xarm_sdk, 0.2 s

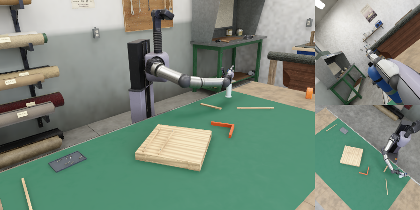R 544 117 190, -58 81 8, 82 58 4, 0, tips 56 80 67, 19 52 81, 4 46 79, -11 49 78. Base. Camera 755 -1756 654, -36 86 -37, 93 37 -4
arm.set_servo_cartesian([544.3, 116.6, 190.1, 23.7, -84.7, -78.3])
arm.set_gripper_position(0)
arm.move_thumb(55.8, 79.7, 66.9)
arm.move_index(18.8, 51.7, 80.5)
arm.move_middle(3.7, 46.0, 78.8)
arm.move_ring(-10.6, 48.7, 77.6)
base.move(0.0, 0.0, 0.0)

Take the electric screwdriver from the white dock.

arm.set_servo_cartesian([544.2, 115.9, 221.2, 21.5, -85.0, -76.3])
arm.move_thumb(54.3, 80.4, 67.2)
arm.move_index(18.8, 49.9, 78.4)
arm.move_middle(4.1, 44.9, 75.4)
arm.move_ring(-10.3, 48.1, 75.9)
base.move(-0.1, -0.2, 0.0)
